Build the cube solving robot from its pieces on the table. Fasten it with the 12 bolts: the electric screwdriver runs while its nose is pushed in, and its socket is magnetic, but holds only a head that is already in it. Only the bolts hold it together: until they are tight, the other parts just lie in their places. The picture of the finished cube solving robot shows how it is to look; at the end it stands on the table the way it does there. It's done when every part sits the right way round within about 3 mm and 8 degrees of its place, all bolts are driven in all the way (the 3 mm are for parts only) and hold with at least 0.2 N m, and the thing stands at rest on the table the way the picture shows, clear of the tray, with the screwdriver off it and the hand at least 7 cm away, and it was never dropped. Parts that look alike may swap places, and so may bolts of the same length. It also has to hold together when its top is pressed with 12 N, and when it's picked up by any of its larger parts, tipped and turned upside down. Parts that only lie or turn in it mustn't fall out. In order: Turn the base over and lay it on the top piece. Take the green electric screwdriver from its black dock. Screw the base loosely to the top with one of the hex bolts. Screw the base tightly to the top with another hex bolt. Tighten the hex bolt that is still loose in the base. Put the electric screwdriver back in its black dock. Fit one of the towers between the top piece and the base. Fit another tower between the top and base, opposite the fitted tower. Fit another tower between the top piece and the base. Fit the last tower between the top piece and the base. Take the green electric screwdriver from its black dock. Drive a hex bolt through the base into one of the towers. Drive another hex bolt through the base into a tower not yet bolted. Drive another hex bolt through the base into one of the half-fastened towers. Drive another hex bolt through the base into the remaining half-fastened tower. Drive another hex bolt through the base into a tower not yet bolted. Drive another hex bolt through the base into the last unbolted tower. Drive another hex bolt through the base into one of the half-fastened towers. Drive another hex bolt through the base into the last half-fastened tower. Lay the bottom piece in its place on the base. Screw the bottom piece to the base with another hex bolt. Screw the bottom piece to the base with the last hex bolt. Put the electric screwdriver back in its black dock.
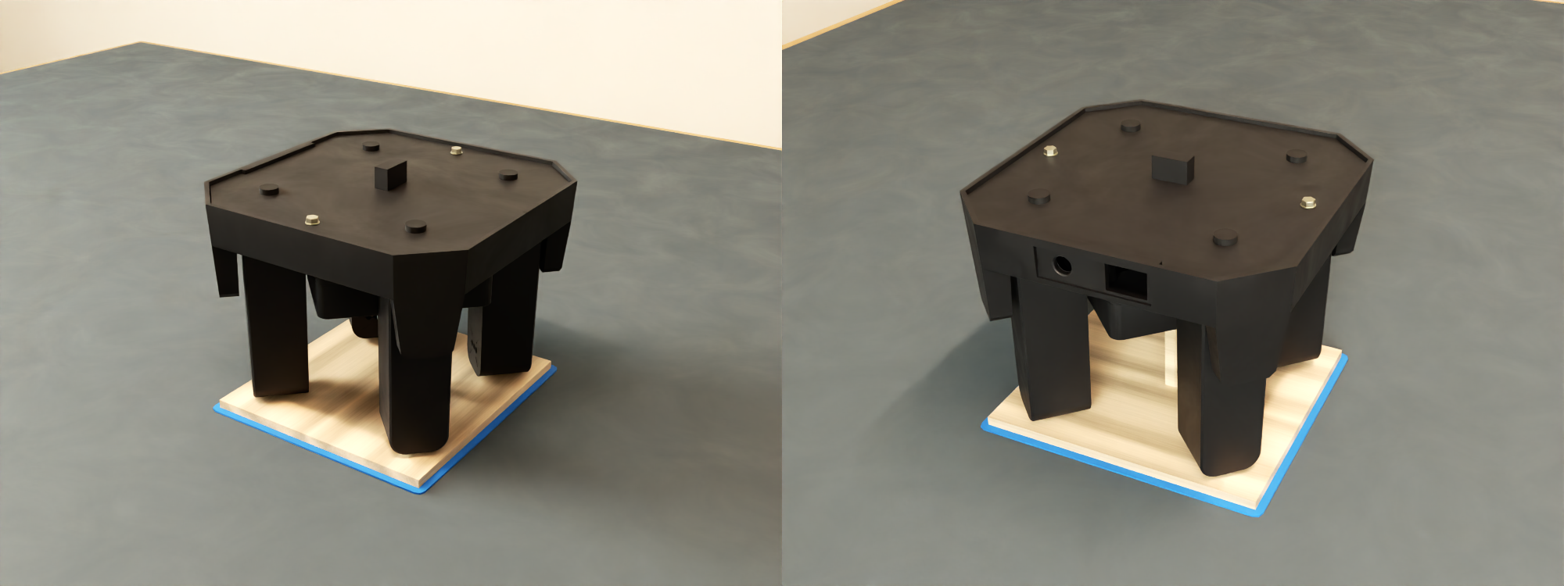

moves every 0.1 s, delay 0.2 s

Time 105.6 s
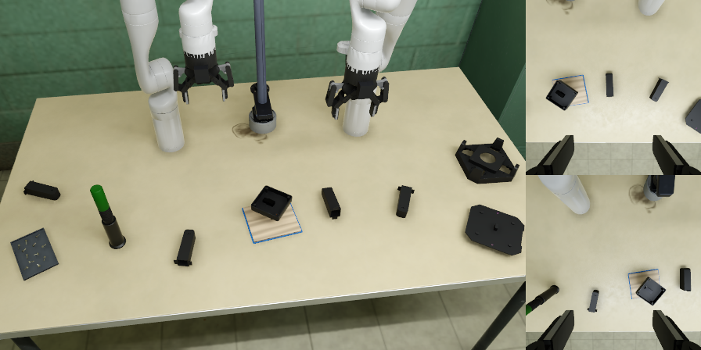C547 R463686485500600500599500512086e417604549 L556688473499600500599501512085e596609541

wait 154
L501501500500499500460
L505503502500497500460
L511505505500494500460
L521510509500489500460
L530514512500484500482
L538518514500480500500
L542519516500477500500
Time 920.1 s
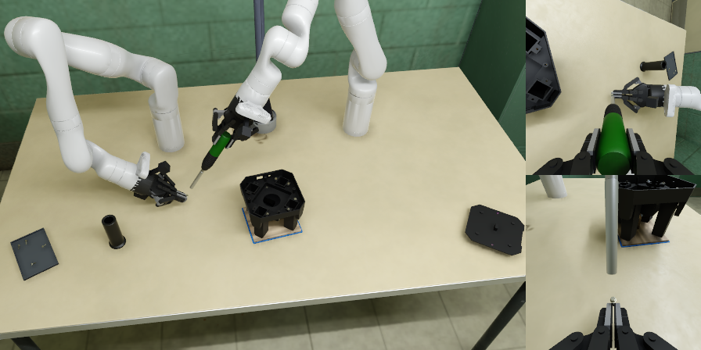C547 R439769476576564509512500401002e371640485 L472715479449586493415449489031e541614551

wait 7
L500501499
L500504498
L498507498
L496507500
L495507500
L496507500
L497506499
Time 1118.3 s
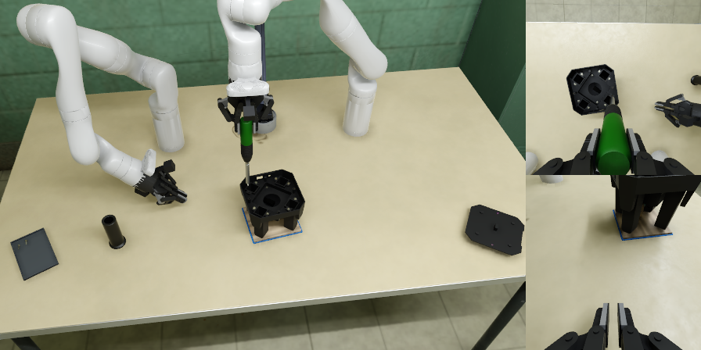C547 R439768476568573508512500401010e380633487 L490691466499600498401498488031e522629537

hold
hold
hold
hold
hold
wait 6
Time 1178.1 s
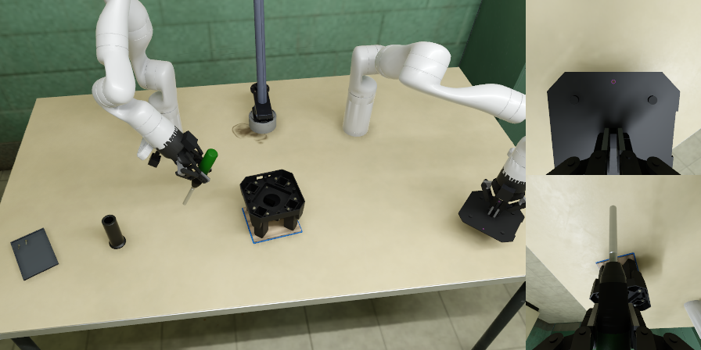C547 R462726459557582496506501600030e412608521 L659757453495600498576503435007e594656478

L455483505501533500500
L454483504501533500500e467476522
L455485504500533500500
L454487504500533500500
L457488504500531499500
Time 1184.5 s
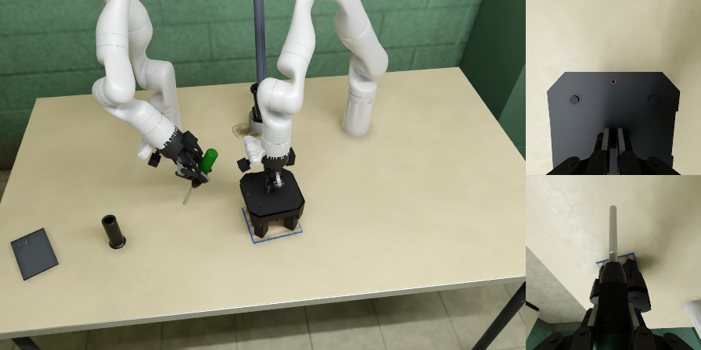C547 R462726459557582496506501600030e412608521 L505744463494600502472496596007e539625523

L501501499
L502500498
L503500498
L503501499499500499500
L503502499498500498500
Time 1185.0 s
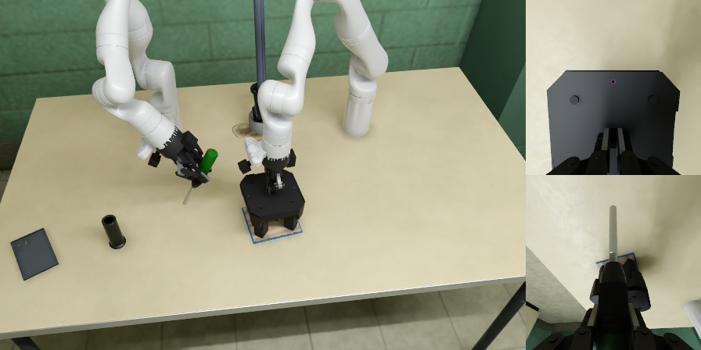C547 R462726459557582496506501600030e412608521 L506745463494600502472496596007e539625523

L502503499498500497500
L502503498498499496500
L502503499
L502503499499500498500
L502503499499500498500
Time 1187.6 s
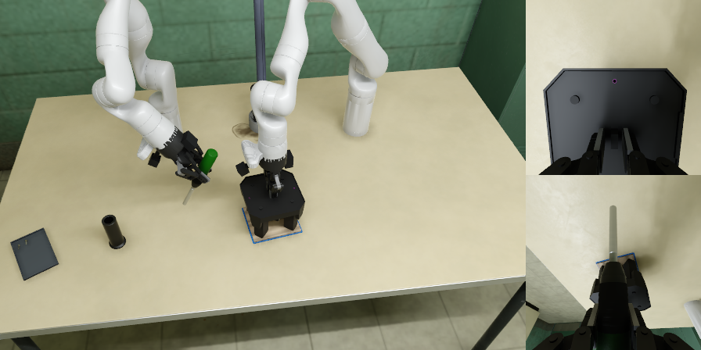C547 R462726459557582496506501600030e412608521 L506747463500600499472501596020e535626524

L500486500
L500480500
L499473499
L499470499e504494509
L500471500
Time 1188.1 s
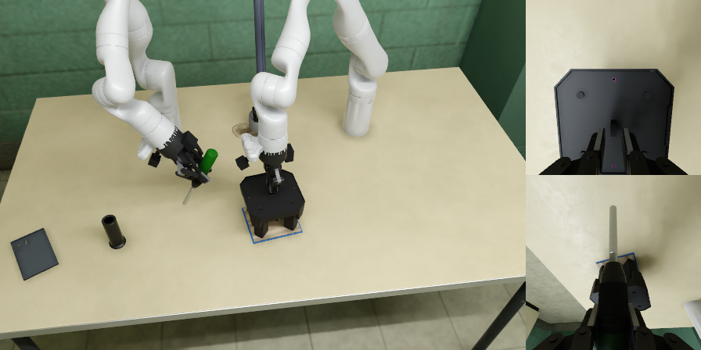C547 R462726459557582496506501600030e412608521 L506740463500600499472501596020e537624526

L500475501
L500481501
L499487500
L500494500
L500498500
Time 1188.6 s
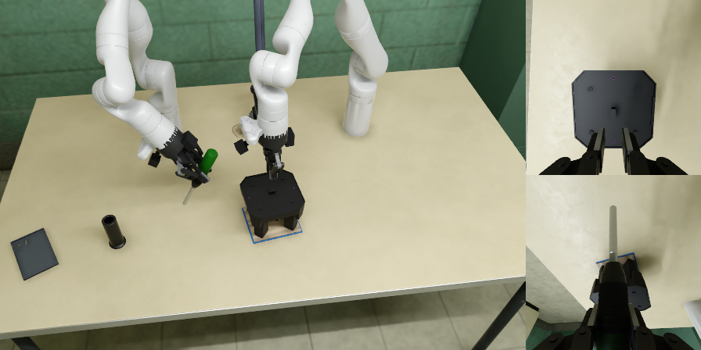C547 R462726459557582496506501600030e412608521 L506727463500600499472501596020e540621530

hold
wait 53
L499499500500500500530
L496496500500500501500
L491491499500501503500
L484484498500503507500
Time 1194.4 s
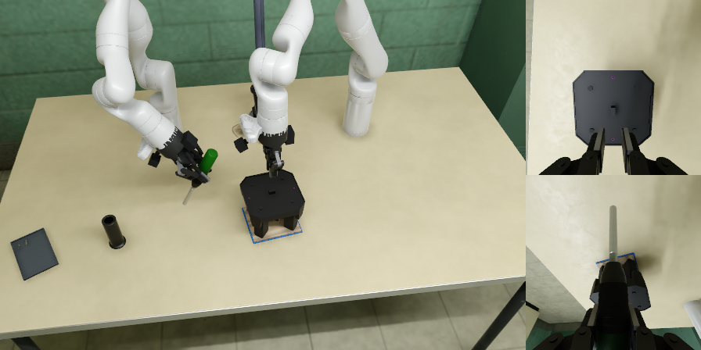C547 R462726459557582496506501600030e412608521 L506726463500600499472501596020e540621530

L476478496499504510500
L469472495499504512500
L465468496500505513500
L465467495500505514500
L466470496500504514500
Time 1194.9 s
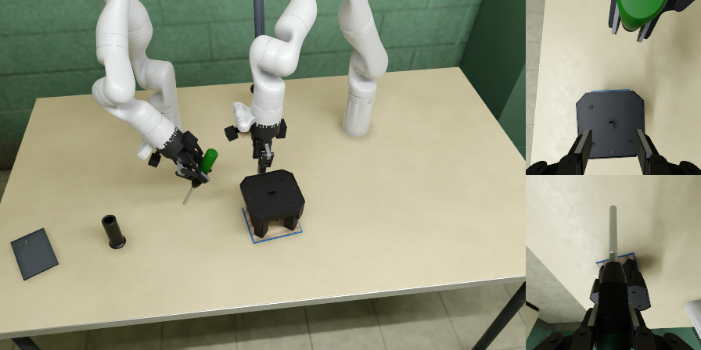C547 R462726459557582496506501600030e412608521 L495716462486599498477498597050e543619530

L466474496501504513500
L468477496501505512500
L474485497501504509500e498504492
L480492498501502507500
L487500499501501504500
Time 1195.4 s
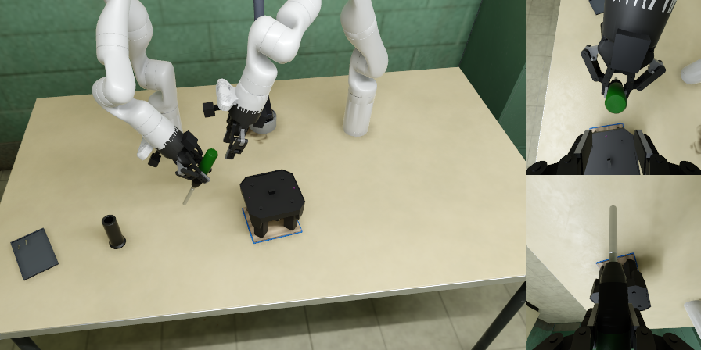C547 R462726459557582496506501600030e412608521 L477701459464593501487494599050e546620526

L495503499500500502500
L498503500
hold
hold
hold
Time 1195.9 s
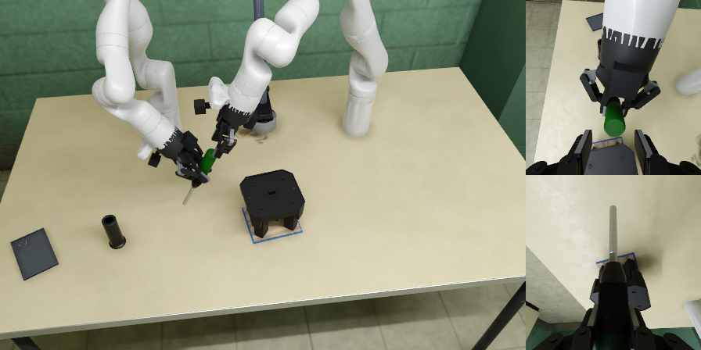C547 R462726459557582496506501600030e412608521 L471700458458591502489493599050e545621524

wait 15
L499502500
L497505501
L495510501
L493513501
L493517501
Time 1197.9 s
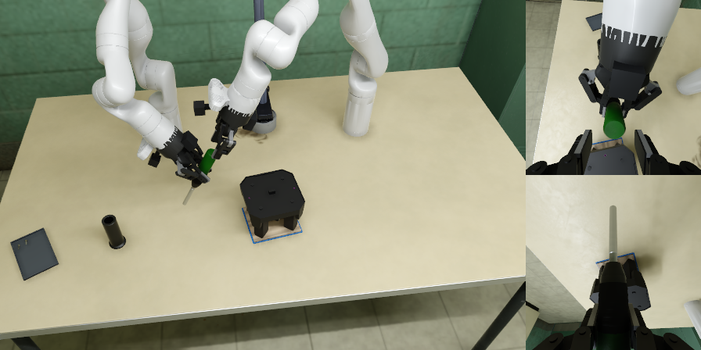C547 R462726459557582496506501600030e412608521 L470701459458591502489493599050e545621524

L491519502
L492517501
L493513501500500500500
L495510501
L497508501
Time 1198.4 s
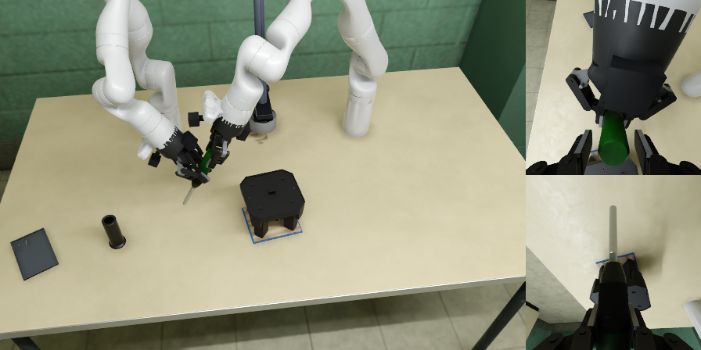C547 R462726459557582496506501600030e412608521 L466710459458591502489493599050e542623523

L499503500
hold
L500500500
L500500500500500500460
L500500500500500500460
L500500499500500500460
L500500499500500500466
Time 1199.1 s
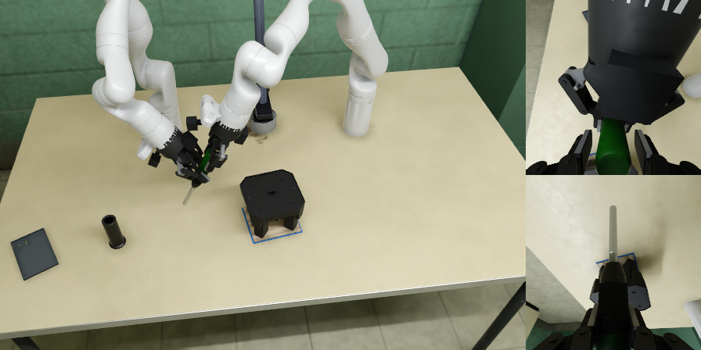C547 R462726459557582496506501600030e412608521 L465713459458591502489493599050e541624522

L500500500
hold
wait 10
R500499500500500500525
hold
hold
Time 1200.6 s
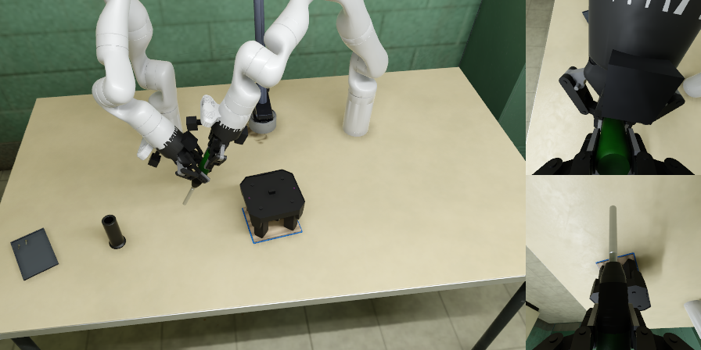C547 R462726459557582496506501600030e412608521 L465713459458591502489492599031e541624522

hold
hold
hold
hold
R498498501
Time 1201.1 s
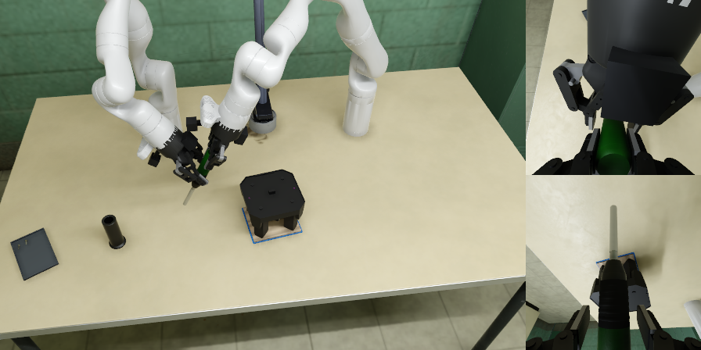C547 R462726459557582496506501600056e412608521 L465713459458591502489492599031e541625522

R496495501
R492490500
R490486501
R487482501
R486480501
R489483500
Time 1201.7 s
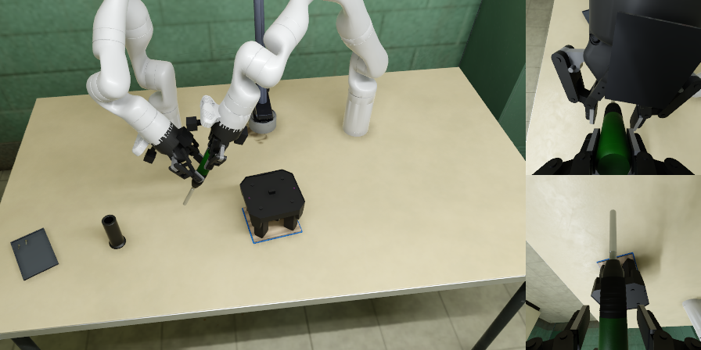C547 R459722459557582496506501600056e412607525 L465713459458591502489493599031e541625522

R493490501
R496496500
hold
hold
hold
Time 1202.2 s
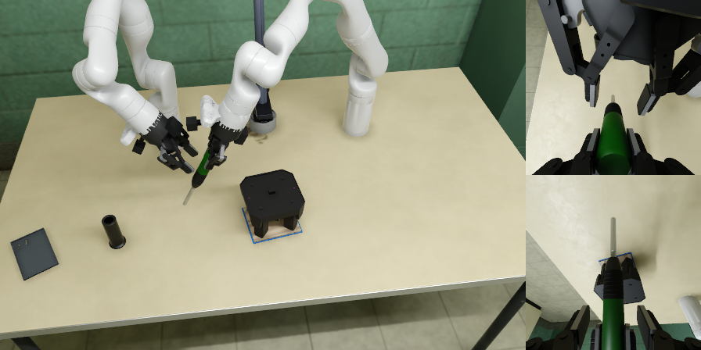C547 R454715460557582496506501600056e412606529 L465713459458591502489493599031e541624522

hold
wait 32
R498501500500500501460 L501499501501498500500
R492504499500501501460 L501499503502494499500
R483507498500504502460 L503499506504488498500e493497512
R473511497501506503500 L505499510507480497500e484498522
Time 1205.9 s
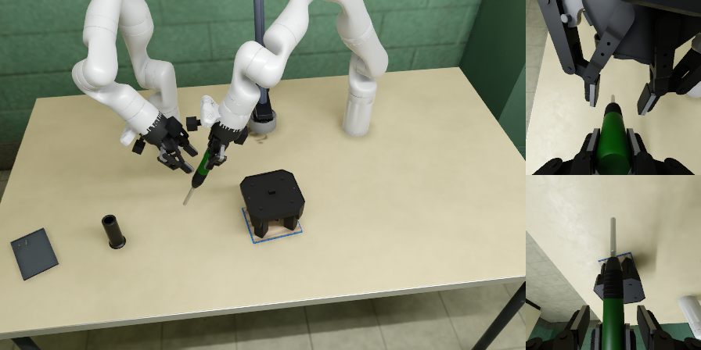C547 R454715460557582496506501600056e412606529 L465713459458591502488492599031e541624522

R465514495501507504470 L507499513511474497500e479499527
R458518493501509506500 L507498514512470497500e477501529
R456519493501510506500 L507498514513469497500e480501528
R459517494501509505500 L506499514512470499500
R462516495501508505500 L506500513512472500500
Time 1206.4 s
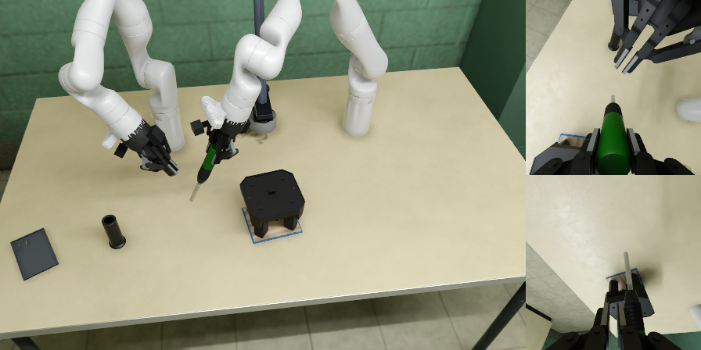C547 R438721457551585491517500598009e410607527 L468713465462592501451479584031e533624533

R462516495501508505500 L506499514512472502500e503493516
R457517494502509506500 L506498515512470503500
R453518494502510506500 L506499516512469504500
R451519494502510506500 L507499515511469506500
R449520494502511506500 L506502514510471507500
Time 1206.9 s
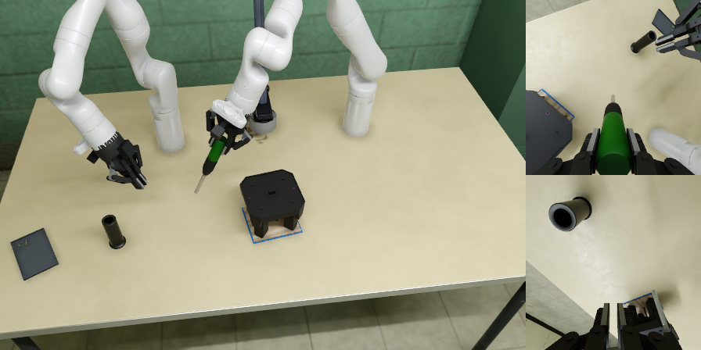C547 R416730454541590485533500594009e406608522 L471713473459591501416462539031e531621543

R452519494503510506500 L503504511508477506500
R452519493503510506500 L500504506505485504500e503497511
R451520493503511506500 L498504503502493502500
R449521493504511506500 L498504501
R452519493504510505500
